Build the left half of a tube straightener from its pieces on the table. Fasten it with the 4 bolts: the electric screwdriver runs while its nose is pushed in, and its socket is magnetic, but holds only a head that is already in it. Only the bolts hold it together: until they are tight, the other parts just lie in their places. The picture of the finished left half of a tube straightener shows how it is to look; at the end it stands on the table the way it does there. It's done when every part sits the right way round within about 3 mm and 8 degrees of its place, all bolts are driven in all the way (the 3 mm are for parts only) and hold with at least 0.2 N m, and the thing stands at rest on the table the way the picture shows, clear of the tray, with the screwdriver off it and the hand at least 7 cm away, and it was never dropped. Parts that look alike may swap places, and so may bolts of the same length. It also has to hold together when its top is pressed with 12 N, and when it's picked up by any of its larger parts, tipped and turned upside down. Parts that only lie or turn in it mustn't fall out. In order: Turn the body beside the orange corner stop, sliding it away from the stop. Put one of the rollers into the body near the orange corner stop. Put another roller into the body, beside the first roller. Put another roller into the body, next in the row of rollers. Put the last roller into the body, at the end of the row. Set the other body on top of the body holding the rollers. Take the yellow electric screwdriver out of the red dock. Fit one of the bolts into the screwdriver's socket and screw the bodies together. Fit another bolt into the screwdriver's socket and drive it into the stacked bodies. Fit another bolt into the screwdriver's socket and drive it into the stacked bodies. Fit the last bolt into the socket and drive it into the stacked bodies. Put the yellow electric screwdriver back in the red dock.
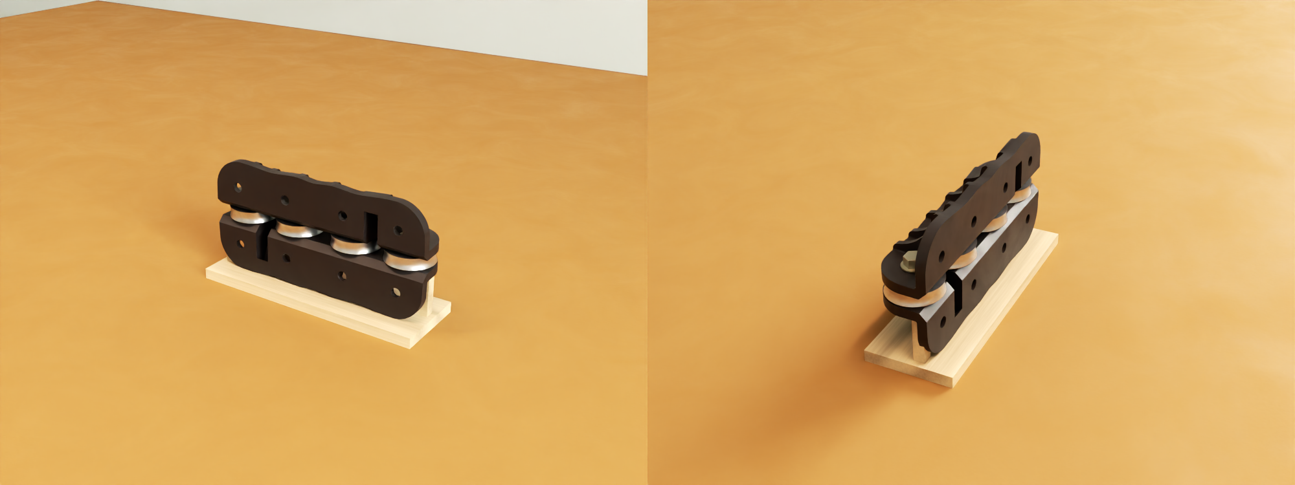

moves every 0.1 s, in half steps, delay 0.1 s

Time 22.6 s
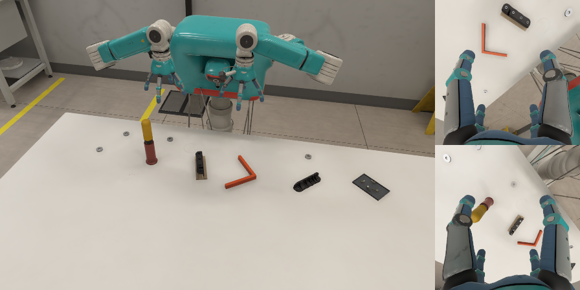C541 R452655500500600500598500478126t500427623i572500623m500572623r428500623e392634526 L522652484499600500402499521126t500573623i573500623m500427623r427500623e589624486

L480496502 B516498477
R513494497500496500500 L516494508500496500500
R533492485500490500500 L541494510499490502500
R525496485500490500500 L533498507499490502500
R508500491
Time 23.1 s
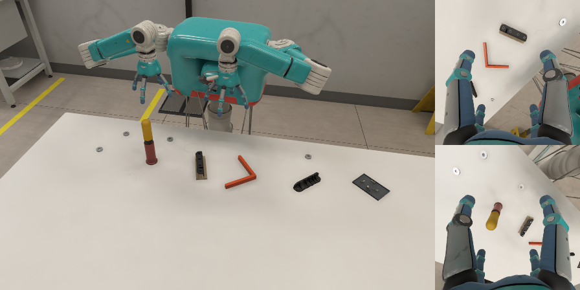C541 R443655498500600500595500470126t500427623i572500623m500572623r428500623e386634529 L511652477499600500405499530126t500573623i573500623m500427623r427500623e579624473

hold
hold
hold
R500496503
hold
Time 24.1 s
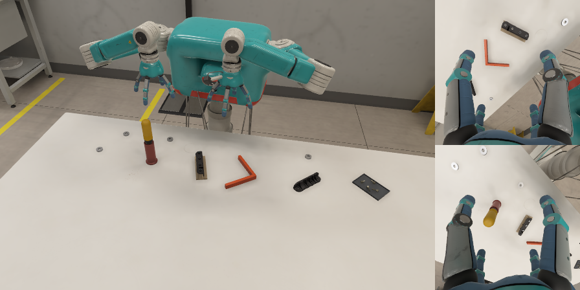C541 R444655497500600500596500472126t500427623i572500623m500572623r428500623e387634528 L513652477499600500404499528126t500573623i573500623m500427623r427500623e581624473

hold
hold
hold
hold
hold
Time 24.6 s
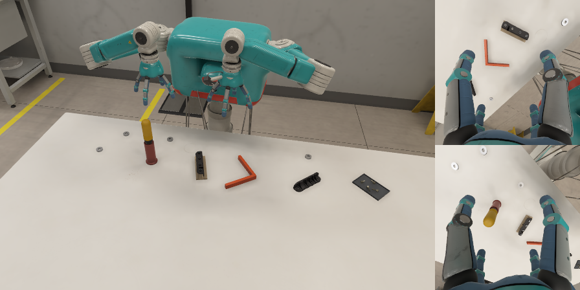C541 R444655497500600500596500472126t500427623i572500623m500572623r428500623e387634528 L513653477499600501404499528126t500573623i573500623m500427623r427500623e581624473

hold
hold
hold
hold
hold
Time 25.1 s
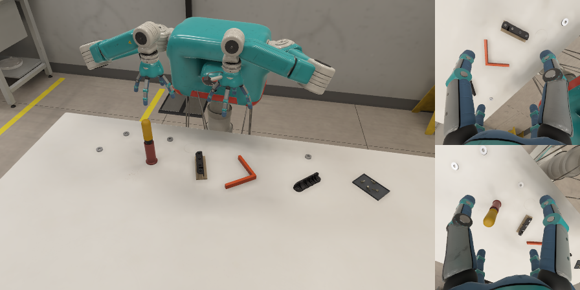C541 R444655497500600500596500472126t500427623i572500623m500572623r428500623e387634528 L513653477499600501404499528126t500573623i573500623m500427623r427500623e581624473

hold
hold
hold
hold
hold
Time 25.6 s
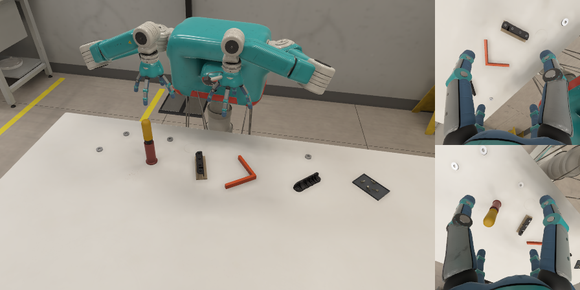C541 R444655497500600500596500472126t500427623i572500623m500572623r428500623e387634528 L513653477499600501404499528126t500573623i573500623m500427623r427500623e581624473

hold
hold
hold
hold
hold
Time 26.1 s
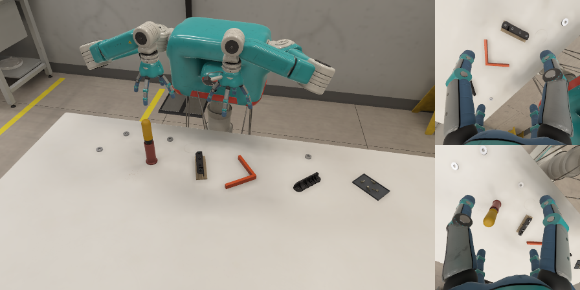C541 R444655497500600500596500472126t500427623i572500623m500572623r428500623e387634528 L513652477499600501404499528126t500573623i573500623m500427623r427500623e581624473

hold
hold
hold
hold
hold
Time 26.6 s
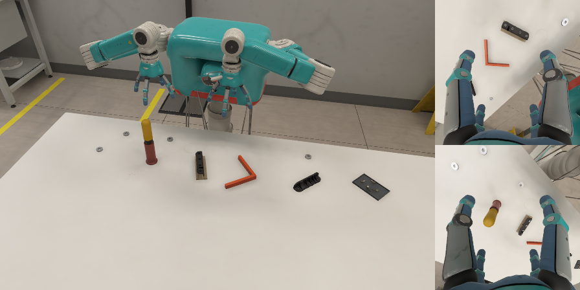C541 R444655497500600500596500472126t500427623i572500623m500572623r428500623e387634528 L513653477499600501404499528126t500573623i573500623m500427623r427500623e581624473

hold
hold
hold
hold
hold
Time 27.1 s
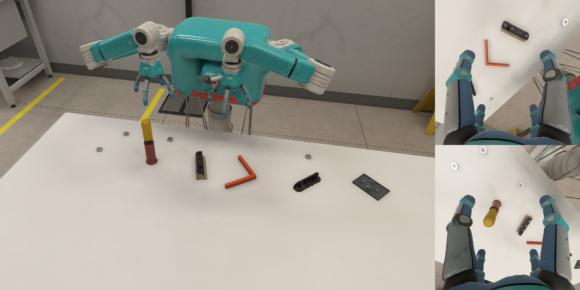C541 R444655497500600500596500472126t500427623i572500623m500572623r428500623e387634528 L513652477499600501404499528126t500573623i573500623m500427623r427500623e581624473

hold
hold
hold
hold
hold
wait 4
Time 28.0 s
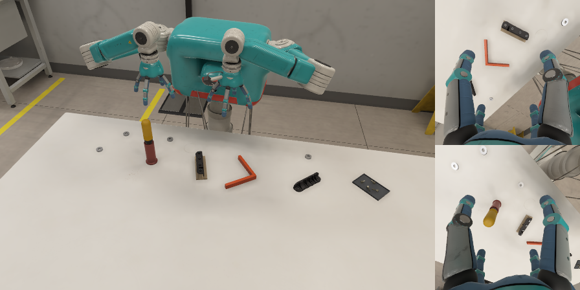C541 R444655497500600500596500472126t500427623i572500623m500572623r428500623e387634528 L513653477499600501404499528126t500573623i573500623m500427623r427500623e581624473

hold
R497500503 L499500502t500496500i496500500m500504500r504500500
R488512511e480496518 L490516500500504500500t500490503i486500504m500514504r514500504e497498500
R474526520e464490535 L480534499500510500500t500480504i470500505m500530505r530500505e494492501
R459540531e447484555 L470552499500514500500t500469503i454500501m500546501r546500501e487492500
R448552538e439476571 L463568498500518500500t500472501i457500497m500542497r542500497
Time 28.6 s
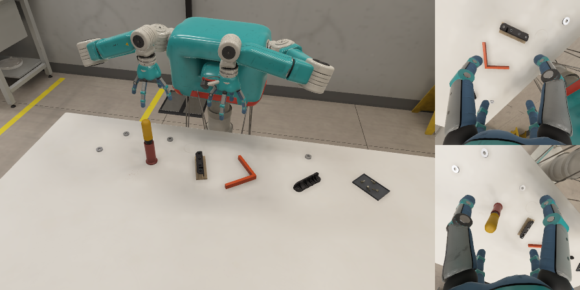C541 R441660499500600500596500472126t500427623i572500623m500572623r428500623e383633531 L510658476499600501405499532100t500559626i555500627m500445627r445500627e580623473

R442560543e440480580 L458580497500520500500t500477497i466500492m500534492r534500492
R443558544 L455584495499520502500t500484495i477500489m500523489r523500489
R445558548 L455584495499520502500t500496497i497500496m500504496r504500496
R446556547 L456582497500520500500t500507499i518500502m500483502r483500502
R453548542 L456582497500520500500t500520500i536500505m500464505r464500505
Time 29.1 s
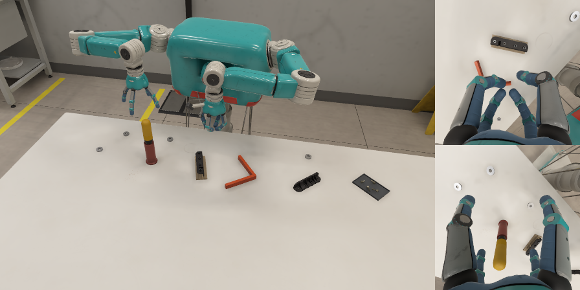C541 R425677511500600500596500472126t500427623i572500623m500572623r428500623e368632551 L498681475500600501413499549031t500530623i514500619m500486619r486500619e571633471

R460538537 L457582496499520502500i532500503m500468503r468500503
R470530530 L461578497499518502500t500512499
R478522523 L467570499499516502500
R487510513e495494519 L478560498499510502500
L488550498500506500500m500498500r498500500
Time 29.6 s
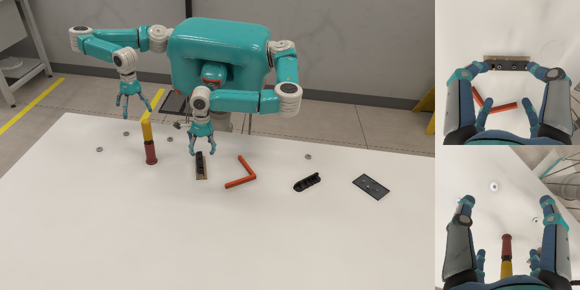C541 R417686519500600500596500472126t500427623i572500623m500572623r428500623e362634566 L488703474500600501422499563084t500550623i549500623m500452623r452500623e561645472

L496536499
L500526503
L502508501
L502500501
hold
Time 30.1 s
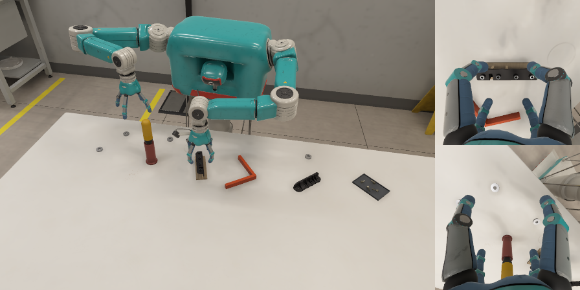C541 R416686519500600500596500472126t500427623i572500623m500572623r428500623e362634567 L487710473500600501423499564086t500550623i549500623m500451623r451500623e559650473

hold
hold
hold
hold
hold
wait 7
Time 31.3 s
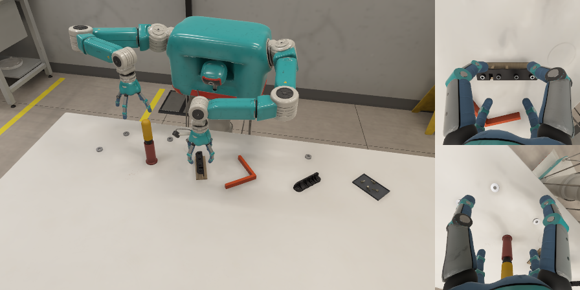C541 R416686519500600500596500472126t500427623i572500623m500572623r428500623e362634567 L487710473500600501423499564086t500550623i549500623m500451623r451500623e559650473

hold
hold
hold
hold
hold
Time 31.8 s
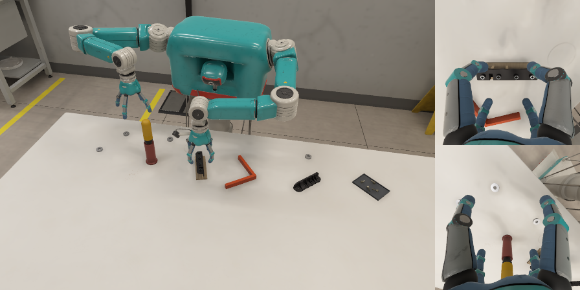C541 R416686519500600500596500472126t500427623i572500623m500572623r428500623e362634567 L487710473500600501423499564086t500550623i549500623m500451623r451500623e559650473

hold
hold
hold
hold
hold
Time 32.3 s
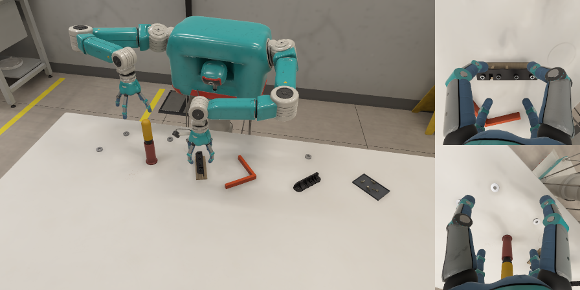C541 R416686519500600500596500472126t500427623i572500623m500572623r428500623e362634567 L487710473500600501423499564086t500550623i549500623m500451623r451500623e559650473

hold
hold
hold
hold
hold
